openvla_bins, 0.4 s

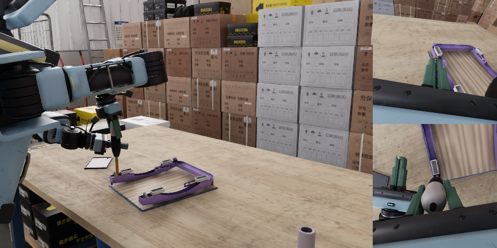R -257 36 1308, 19 93 33, 57 17 -81, 35. L -244 89 1424, 95 16 27, 24 20 -95, 2. Base. Camera 514, -2 -98 -22

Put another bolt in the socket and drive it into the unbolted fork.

128 124 127 128 128 128 0 129 128 127 129 128 128 1 128 128 128
